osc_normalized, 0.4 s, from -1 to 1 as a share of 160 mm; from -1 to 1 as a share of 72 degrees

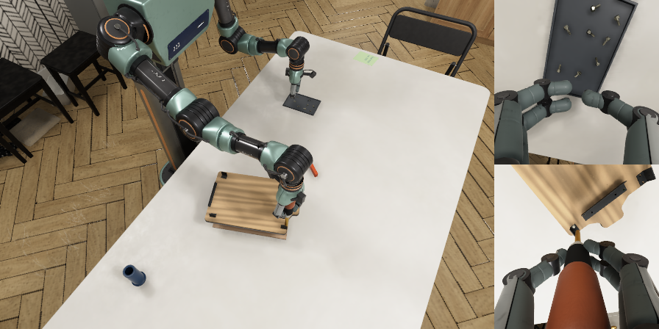R 673 -318 207, 0 -3 -100, 26 97 -3, 18, tips 0 -18 145, 12 16 146, -12 18 146. L 411 273 51, 0 0 -100, 29 -96 0, 11, tips 0 14 130, 12 -13 131, -12 -13 131. Base. Camera 828 -720 1088, -32 45 -83, 86 52 -5

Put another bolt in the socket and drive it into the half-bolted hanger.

[0.005, 0.000, -0.010, 0.000, 0.000, 0.000, 0.94, 0.000, 0.000, 0.000, 0.000, 0.000, 0.000, 0.000, 0.000, 0.000, 0.000, 0.000, 0.000, 0.000, 0.000, 0.000, 0.82, 0.000, 0.000, 0.000, 0.000, 0.000, 0.000, 0.000, 0.000, 0.000, 0.000, 0.000, 0.000]
